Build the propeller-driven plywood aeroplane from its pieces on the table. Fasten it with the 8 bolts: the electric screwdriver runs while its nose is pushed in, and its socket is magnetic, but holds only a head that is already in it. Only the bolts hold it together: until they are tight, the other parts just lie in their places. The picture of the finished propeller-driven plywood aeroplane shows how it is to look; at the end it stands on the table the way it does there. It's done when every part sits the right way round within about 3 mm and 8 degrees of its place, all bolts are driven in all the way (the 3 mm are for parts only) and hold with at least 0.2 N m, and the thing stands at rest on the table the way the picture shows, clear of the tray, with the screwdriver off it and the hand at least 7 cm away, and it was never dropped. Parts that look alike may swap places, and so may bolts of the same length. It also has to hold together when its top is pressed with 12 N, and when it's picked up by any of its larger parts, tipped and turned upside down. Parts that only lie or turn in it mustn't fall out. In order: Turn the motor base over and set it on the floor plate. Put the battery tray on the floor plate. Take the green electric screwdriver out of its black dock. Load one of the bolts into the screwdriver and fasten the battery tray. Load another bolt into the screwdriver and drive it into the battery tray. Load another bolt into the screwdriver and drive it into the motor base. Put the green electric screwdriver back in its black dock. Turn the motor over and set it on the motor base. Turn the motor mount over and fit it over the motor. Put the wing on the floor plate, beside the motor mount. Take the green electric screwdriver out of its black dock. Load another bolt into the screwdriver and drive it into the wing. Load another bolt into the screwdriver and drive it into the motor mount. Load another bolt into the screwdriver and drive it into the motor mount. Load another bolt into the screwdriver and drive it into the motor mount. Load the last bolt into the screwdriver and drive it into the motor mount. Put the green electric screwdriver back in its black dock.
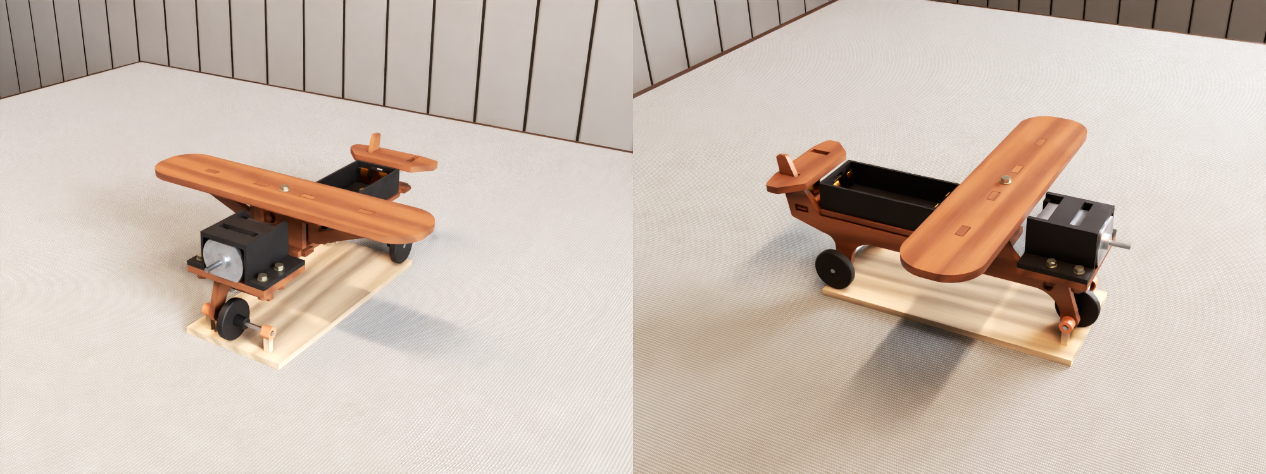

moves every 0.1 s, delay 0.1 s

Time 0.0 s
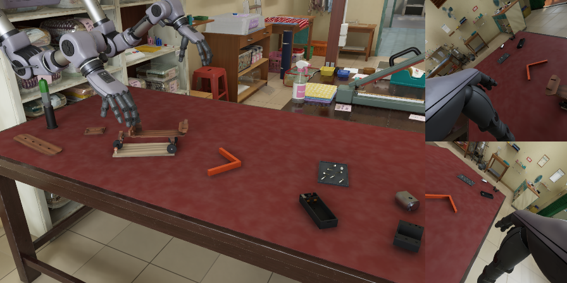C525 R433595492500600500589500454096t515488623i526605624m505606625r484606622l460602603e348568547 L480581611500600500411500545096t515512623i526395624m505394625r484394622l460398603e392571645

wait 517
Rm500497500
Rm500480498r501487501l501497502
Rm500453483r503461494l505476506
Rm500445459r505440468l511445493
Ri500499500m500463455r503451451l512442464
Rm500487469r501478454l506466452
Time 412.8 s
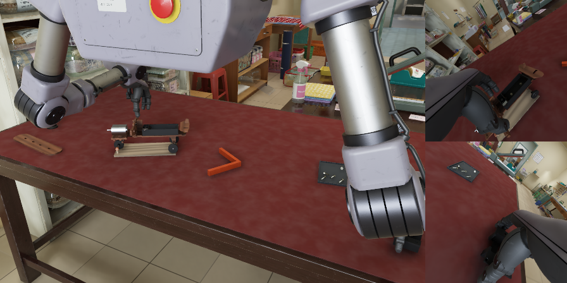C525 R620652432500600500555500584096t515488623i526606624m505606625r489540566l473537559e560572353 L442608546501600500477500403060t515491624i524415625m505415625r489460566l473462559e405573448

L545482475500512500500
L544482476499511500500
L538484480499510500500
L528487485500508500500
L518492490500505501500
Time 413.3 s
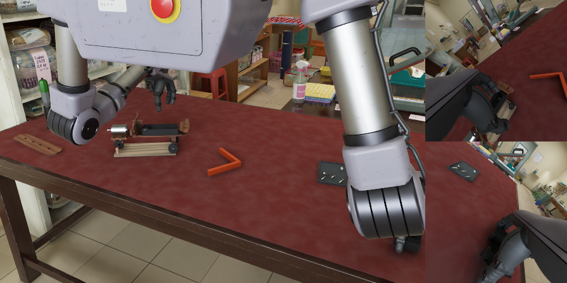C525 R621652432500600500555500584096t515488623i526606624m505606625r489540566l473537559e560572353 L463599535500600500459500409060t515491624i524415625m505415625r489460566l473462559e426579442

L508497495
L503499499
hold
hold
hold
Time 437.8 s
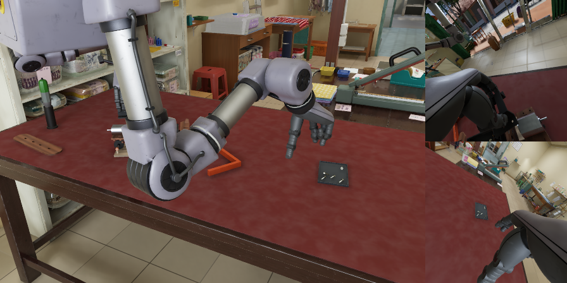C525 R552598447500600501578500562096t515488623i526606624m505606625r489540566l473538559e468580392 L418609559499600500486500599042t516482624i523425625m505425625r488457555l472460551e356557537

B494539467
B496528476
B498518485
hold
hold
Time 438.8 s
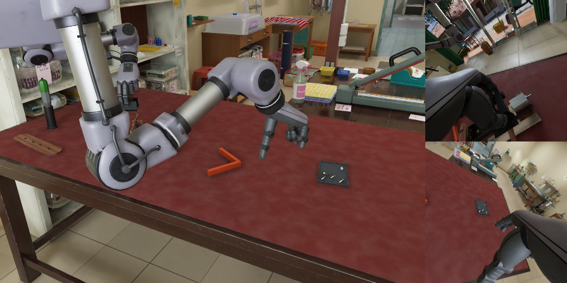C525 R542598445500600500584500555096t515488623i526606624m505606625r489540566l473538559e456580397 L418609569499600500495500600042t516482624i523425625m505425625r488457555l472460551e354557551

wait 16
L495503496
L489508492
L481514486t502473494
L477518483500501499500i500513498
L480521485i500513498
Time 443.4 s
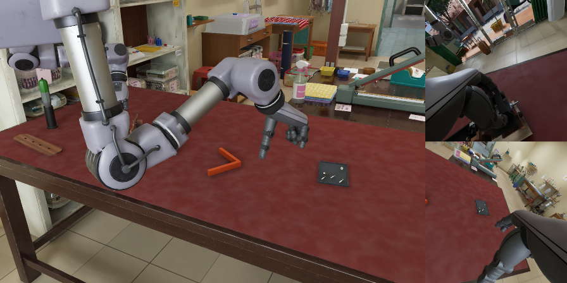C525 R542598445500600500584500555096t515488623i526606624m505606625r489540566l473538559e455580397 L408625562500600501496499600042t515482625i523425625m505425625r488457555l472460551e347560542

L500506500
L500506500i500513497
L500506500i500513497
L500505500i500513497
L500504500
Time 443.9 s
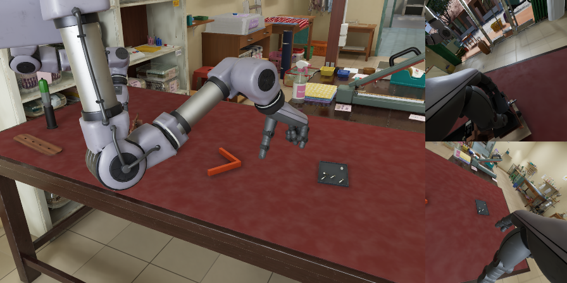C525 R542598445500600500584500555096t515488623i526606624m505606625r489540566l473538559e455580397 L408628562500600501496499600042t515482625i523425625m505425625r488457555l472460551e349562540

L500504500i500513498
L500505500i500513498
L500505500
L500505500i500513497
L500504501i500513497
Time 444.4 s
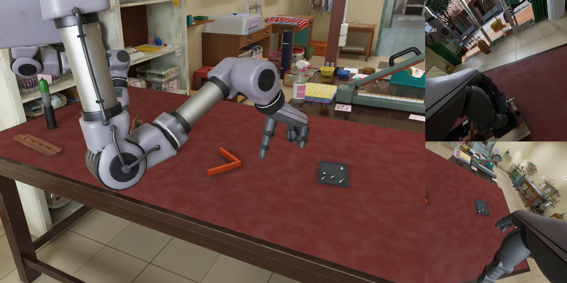C525 R542598445500600500584500555096t515488623i526606624m505606625r489540566l473538559e455580397 L408630562500600501496499600042t515482625i523425625m505425625r488457555l472460551e350563539

L500504501i500513497
Li500513498
Li500513498
L500500500i500513498
Lt502474493i500513497
Li500513497
hold
Li500513498
Li500513498
Li500513498
Li500513498
Li500513498
Li500513498
Li500513498
Li500513498
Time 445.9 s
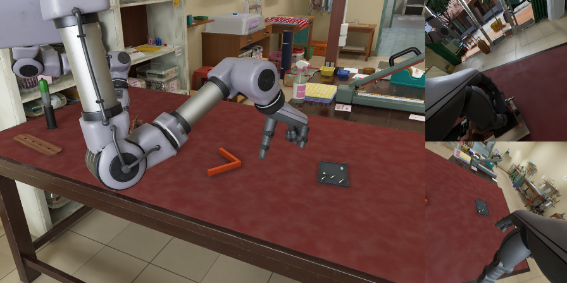C525 R542598445500600500584500555096t515488623i526606624m505606625r489540566l473538559e455580397 L409631563500600501496499600042t515482624i523425625m505425625r488457555l472460551e351564538

Li500513497
Li500513497
Li500513498
Li500513498
Li500513498
Li500513498
Li500513498
Li500513498
Li500513497
Li500513497
Li500513497
Li500513498m499512497
Li500513498
Li500513498
Li500513497m499513496
Li500513497m499513496
Li500513497m499513496
Li500513498
Li500513498
Lt503474494i500513498
Li500513498
Li500513498
Li500513497m499513496
Li500513497m499513496
Li500513497m499513496
Li500513498m499512497
Li500513498m499512497
Li500513498
Li500513497m499513496
Li500513497m499513496
Li500513497m499513496
Li500513498m499512497
Li500513498m499512497
Li500513498
Li500513497m499513496
Li500513497m499513496
Li500513497m499513496
Li500513498m499512497
Li500513498m499512497
Li500513498
Li500513497m499513496
Li500513497m499513496
Li500513498
Li500513498m499512497
Li500513498m499512497
Li500513498
Lt502474493i500513497m499513496
Li500513497m499513496
Li500513497m499513496
Li500513498
Li500513498
Li500513498
Lt502474494i500513498
Li500513498
Li500513498
Li500513498
Li500513497m499513496
Li500513497m499512496
Li500513497m499512496
Li500513498m499512497
Li500513498m499512497
Li500513498m499512497
Li500513498
Li500513497m499513496
Li500513497m499513496
Li500513497m499513496
Li500513498m499512497
Li500513498m499512497
Li500513498m499512497
Li500513497m499513496
Lt502479495i500510498m499510497
Lt501492499i500504500m500504499
Lt500501500i500499500m500499500
hold
Li500499500m500499500
Lt500501500
Lt500502500i500498500m500498500
Lt500507500i501494500m500494500r500501502l500501502
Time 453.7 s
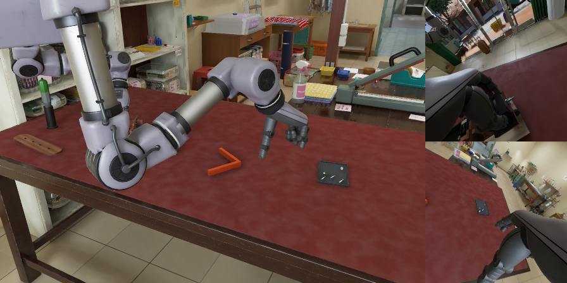C525 R542598445500600500584500555096t515488623i526606624m505606625r489540566l473538559e455580397 L409632563500600501496499600048t515485624i523422625m505422625r488457555l472460551e351564538

Lt500507500i501493500m500492500r500503506l500502505
Lt500505500m500495500r500503506l501502505
Lt500501500i500498500r500502506l500501505
Lr500500505l500501504
L500499500
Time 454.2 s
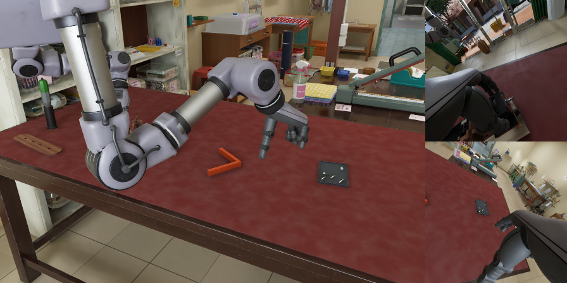C525 R542598445500600500584500555096t515488623i526606624m505606625r489540566l473538559e455580397 L409632563500600501496499600061t515491624i524415625m505415625r489460563l473462557e351564538

L500491500r500500502
L500481501
L499472503500499500500
L500467504500497500500
L502470509500491500500
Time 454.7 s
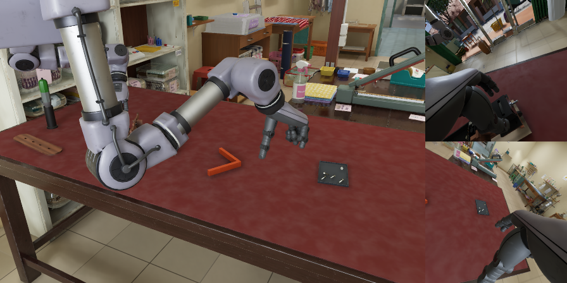C525 R542598445500600500584500555096t515488623i526606624m505606625r489540566l473538559e455580397 L409621563500600502494498600060t515491624i524415625m505415625r489460566l473463559e345556545

L504477515499484500500
L505484522499476499500
L506487528500470499500
L506493531500468500500
L507499532500467499500
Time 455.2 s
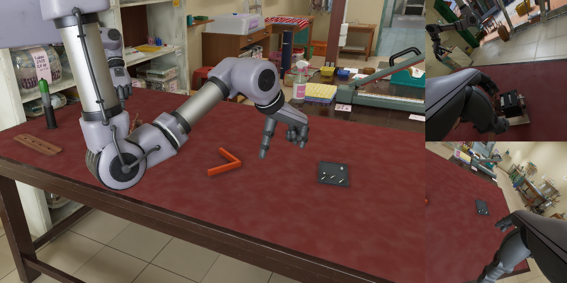C525 R542598446500600500584500555096t515488623i526606624m505606625r489540566l473538559e455580397 L411613573499600502459498591060t515491624i524415625m505415625r489460566l473463559e339542556

L507505531499466499500
L506509530500467499500
L507513531500467499500
L508514532501467500500
L508514532501466500500
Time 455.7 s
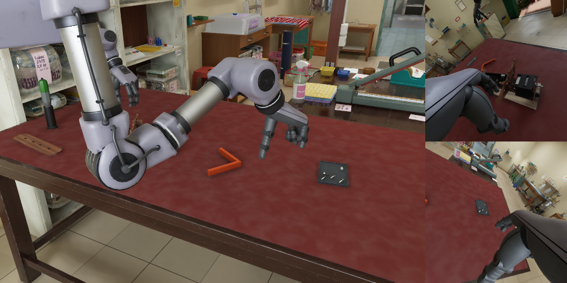C525 R542598445500600500584500555096t515488623i526606624m505606625r489540566l473538559e455580397 L415617590499600500413499549060t515491624i524415625m505415625r489460566l473463559e338536558

L508513531501466499500
L508515531501467499500
L509519532501467499500
L509524530501468500500
L507529530501467500500
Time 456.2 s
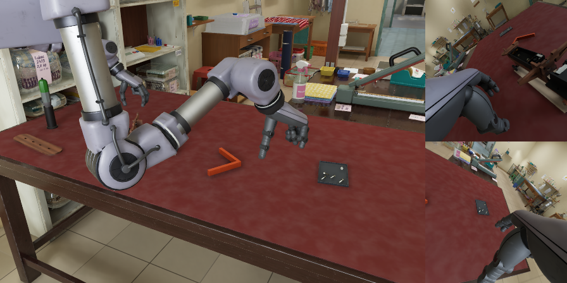C525 R542598446500600500584500555096t515488623i526606624m505606625r489540566l473538559e455580397 L419626606500600500400499493060t515491624i524415625m505415625r489460566l473463559e342548552

L506533529501468500500
L506535527501471500500
L506532522501476500500
L505525516501482500500
L502514509501490501500
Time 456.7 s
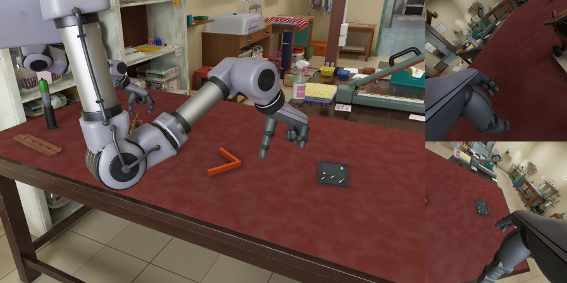C525 R542597445500600500584500555096t515488623i526606624m505606625r489540566l473538559e455580398 L422639618500600499412500452060t515491624i524415625m505415625r489460566l473463559e355561546

L500506503
hold
hold
hold
hold
hold
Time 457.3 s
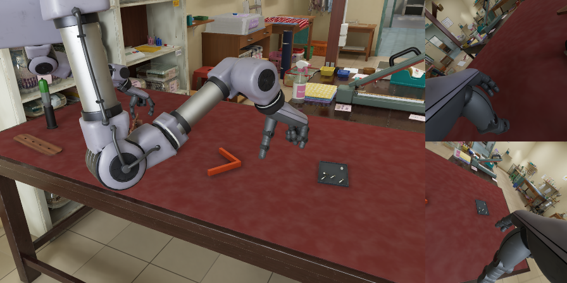C525 R542598445500600500584500555096t515488623i526606624m505606625r489540566l473538559e455580397 L422642619500600500415499447060t515491624i524415625m505415625r489460566l473463559e359563545

hold
Lt500502500i500497500m500505499
Lt500509501i501490501m500521490
Lt500516500i501487501m500534472
Lt500517499i502485499m500532457
Lt500512498i501490498m500518466
Lm500506483
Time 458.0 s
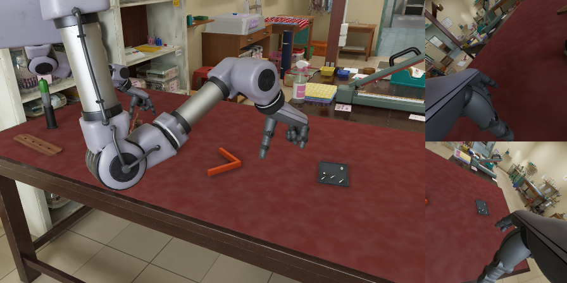C525 R542598445500600500584500555096t515488623i526606624m505606625r489540566l473538559e455580397 L422642619499600500415499447068t515509624i526398626m505454588r489460566l473463559e359563545

Lm500502493
Lm500500495
hold
hold
B498499505
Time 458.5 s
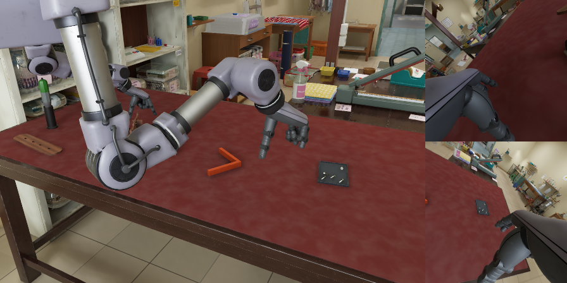C525 R542598445500600500584500555096t515488623i526606624m505606625r489540566l473538559e455580397 L422642619499600500415499447070t515512623i526397625m505456574r489460566l473463559e359563545

B494498516
B488496531
B482494546
B477492559
L499501499 B473491569
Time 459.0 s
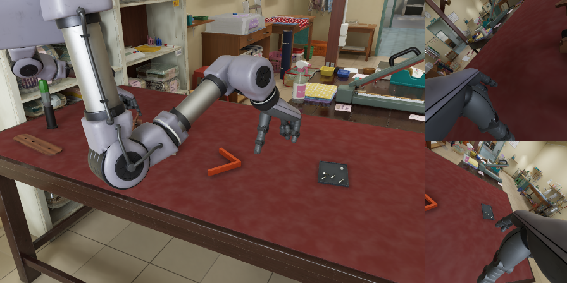C525 R537597456500600500576500564096t515488623i526606624m505606625r489540566l473538559e457580398 L396642614500600500422499437070t515512623i526397625m505456574r489460566l473463559e343563532

B471490574
B470489578
B471490576
B473490572
B476491564
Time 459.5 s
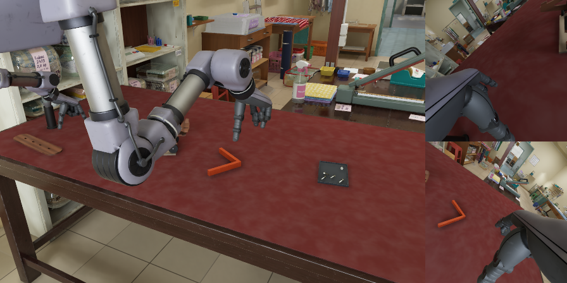C525 R522598475500600500559500581096t515488623i526606624m505606625r489540566l473538559e459580400 L348642595500600499440499420070t515512623i526397625m505456574r489460566l473463559e319563507

B479493555
B484495541
B490497526
B496498512
hold
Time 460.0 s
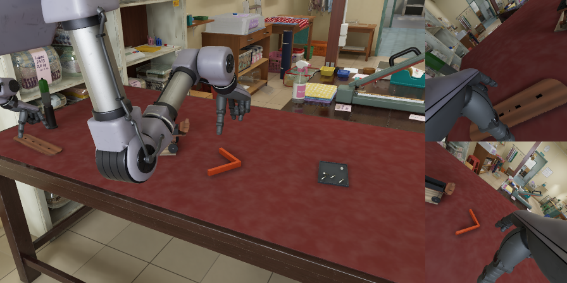C525 R511598486500600500546500589096t515488623i526606624m505606625r489540566l473538559e460580402 L321642577500600500453500412070t515512623i526397625m505456574r489460566l473463559e304563482

hold
hold
hold
hold
hold
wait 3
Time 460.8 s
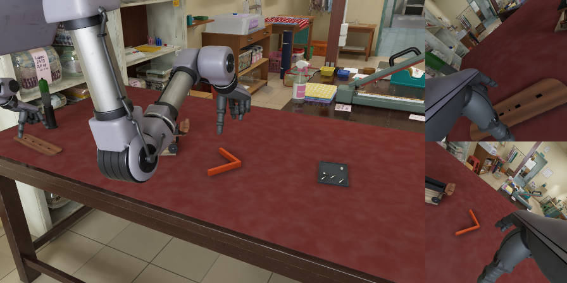C525 R511598486500600500546500589096t515488623i526606624m505606625r489540566l473538559e460580401 L321642577500600499453499412070t515512623i526397625m505456574r489460566l473463559e304563482

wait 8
Lt500495501i500501500
Lt500492501i500504500
Lt500490501i499506500
Lt500490500i500506499
Lt500490496i500506499
Lt500489491i499506497
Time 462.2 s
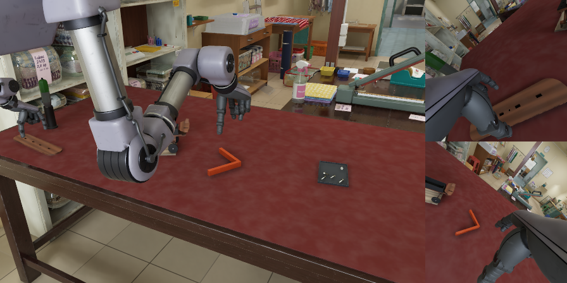C525 R511598486500600500546500589096t515488623i526606624m505606625r489540566l473538559e460580401 L321642577500600499453499412052t515499624i525407626m505456574r489460566l473463559e304563482

Lt500493492i499508492
Lt500496493i500508490
Lt500496494i500504493
Lt500497497i500503496
Lt500493499i499507499m500500499r500500499l500500499
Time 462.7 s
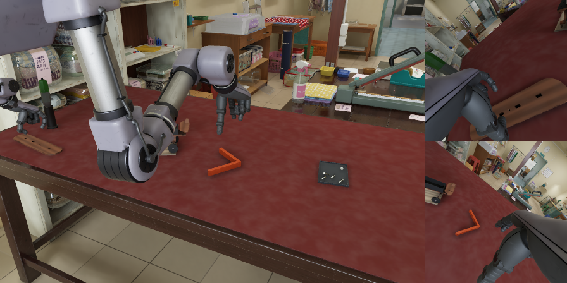C525 R511598486500600500546500589096t515488623i526606624m505606625r489540566l473538559e460580401 L321642577500600499453499412035t515487612i524418616m505456574r489460566l473463559e304563482

Lt501487498i499514497m500500497r500500497l500500498
Lt501486497i499514496m500500497l500500497
Lt500492498i499507498m500500497r500500497
Lt499506498i500494497m500500502r500500503l500500502
Lt499512500i501489499m500500503
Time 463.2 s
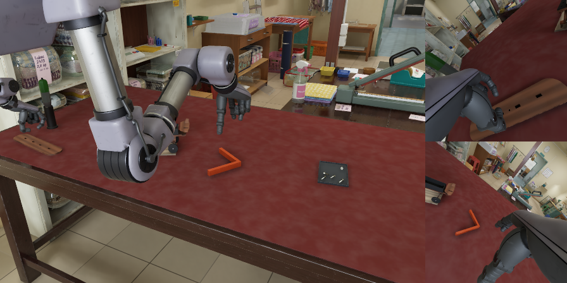C525 R511598486500600500546500589096t515488623i526606624m505606625r489540566l473538559e460580401 L321642577500600499453499412016t516475610i523431611m505456571r489460563l473463557e304563482

Lt500512502i501489501
Lt500507502
hold
hold
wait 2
L500502500t500502503i500497504
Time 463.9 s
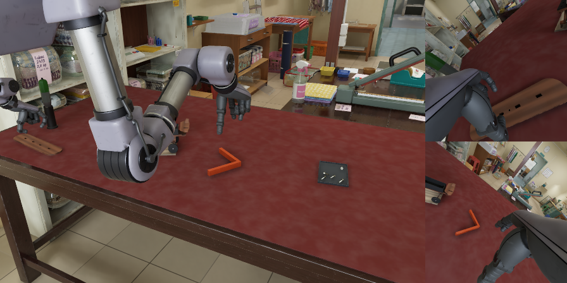C525 R511598486500600500546500589096t515488623i526606624m505606625r489540566l473538559e460580401 L321642577500600499453499412033t515487611i524421612m505456574r489460566l473463559e304563482

L499508500t500506508i500495508
L499514500t500506508i500494508
L500517500
L500517499t500501502
L499516499t500501501
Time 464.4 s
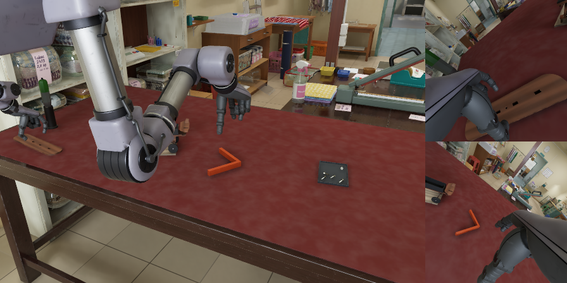C525 R511598486500600500546500589096t515488623i526606624m505606625r489540566l473538559e460580401 L321648577500600499453499412043t515493620i524413622m505456574r489460566l473463559e308565483

L499515500
L500514500
L500512500
L500507500
hold
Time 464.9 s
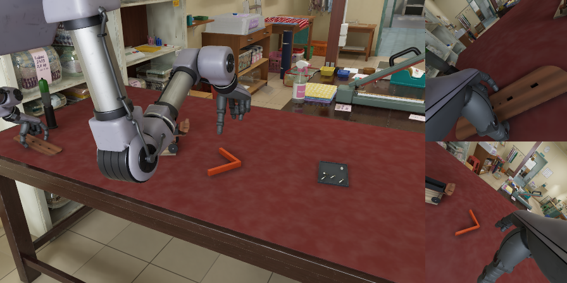C525 R511598486500600500546500589096t515488623i526606624m505606625r489540566l473538559e460580401 L321655577500600499453499412044t515494621i524413622m505456574r489460566l473463559e312566486

hold
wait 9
L500501500
L500504500
L500505500
L500506500
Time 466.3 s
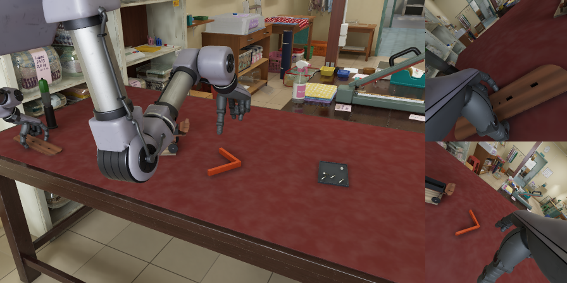C525 R511598486500600500546500589096t515488623i526606624m505606625r489540566l473538559e460580401 L321655577500600500453500412045t515495621i524414621m505456574r489460566l473463559e313566487

Lt500499500
Li500499501
L500505498t499498500
hold
Lt498497500i500498501
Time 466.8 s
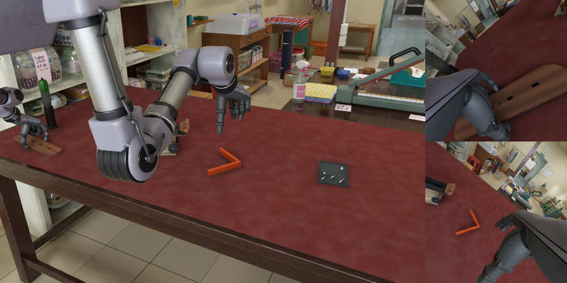C525 R511598486500600500546500589096t515488623i526606624m505606625r489540566l473538559e460580401 L321655578500600499453500412045t516495621i524414622m505456574r489460566l473463559e313566487

hold
Lt498497500
Lt498497500i500498501
Lt499496497i500501497
L501504498t500495493i500504493
L501503499t500495493
L501501500t500496493i500499501
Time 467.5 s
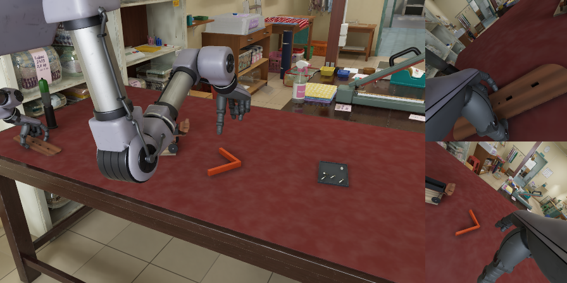C525 R511598486500600500546500589096t515488623i526606624m505606625r489540566l473538559e460580401 L321656577500600499453499412038t515490615i524417616m505456574r489460566l473463559e314567487

L500501500t500495502i500505501r500500499
L500503500t500495502i499508498m500500498r500500498l500499499
L500504499t500494501i499509496m500500497r500500497l500499498
L500506498t500495500i500505498m500500497
L500505498i500503499l500500498
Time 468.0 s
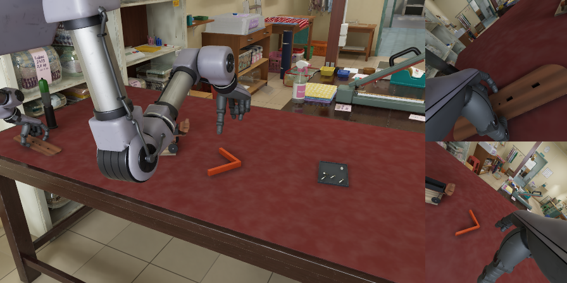C525 R511598486500600500546500589096t515488623i526606624m505606625r489540566l473538559e460580401 L321656578500600499453499412035t516489614i524421615m505456571r489460563l473462557e314566488

L500504498t500493500i500505499m500500499r500499499
L500503498t500492499m500500499r500499498
Lt500491499i500506498m500500498l500500499
L500503498t500490499i500507498
L500503498t500489499i500509498r500500499
L500504498m500500499l500499499
Lt500488498i499511497r500500499
Lt500487498m500500499r500500499
Lt500486498i499512497m500500499l500500499
Lt500485498i499513496m500500499r500499499
Lt500484498i499514496m500500499l500500499
Lm500500499r500500499
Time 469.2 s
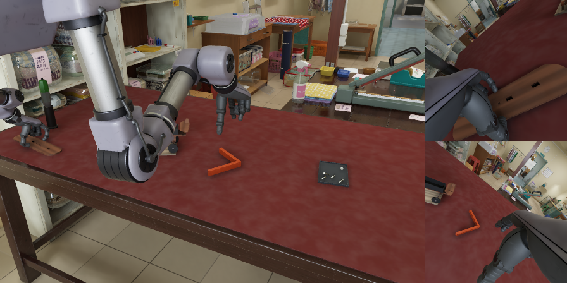C525 R511598486500600500546500589096t515488623i526606624m505606625r489540566l473538559e460580401 L321656578500600499453499412035t516488613i524421614m505456566r488458559l473461553e314566488

Lt501482497i499515495m500500498r500500499l500500499
Li499516495
Lt501481497i499517495m500499499r500500499
L500503498t501480496i499518494m500499499l500499499
L500502498t501479496r500499499
Lt501478496i498519494m500500499r500499499
L500501498i498520493l500500499
L500500498t501477495i498521493m500500499r500500499
L500497498
L500493499r500500499
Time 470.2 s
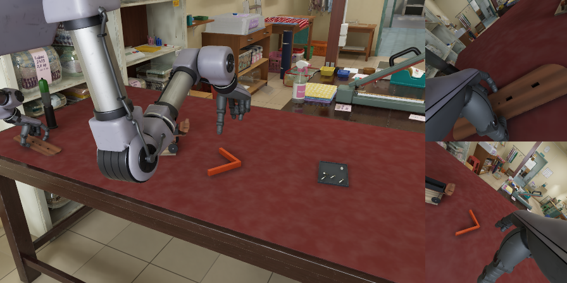C525 R511598486500600500546500589096t515488623i526606624m505606625r489540566l473538559e460580401 L321656577500600499453499412035t515488613i524421614m505455564r488457557l472460551e313567487

L500487500i498521492m500500499
L500482500t504477494
L500485500
Ll500499499
hold
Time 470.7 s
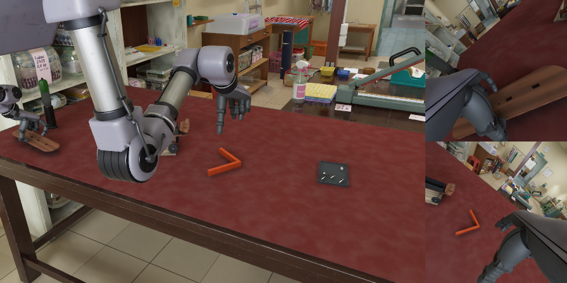C525 R511597486500600500546500589096t515488623i526606624m505606625r489540566l473538559e460580401 L320650577499600499453499412035t515488613i524421614m505455563r488457556l472460551e309566484

hold
hold
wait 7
Lt504477494
hold
hold
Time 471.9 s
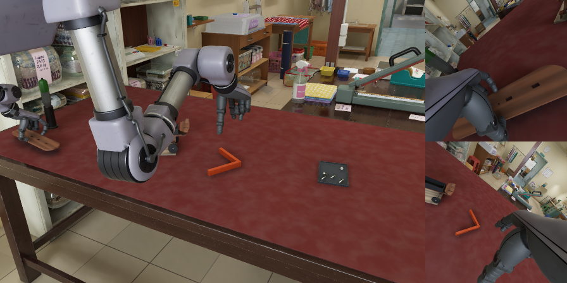C525 R511598486500600500546500589096t515488623i526606624m505606625r489540566l473538559e460580401 L321650577500600499453499412035t515488613i524421614m505455563r488457556l472459550e309566484

hold
hold
hold
hold
hold
hold
hold
hold
Lt504476494
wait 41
L504498500500501500500
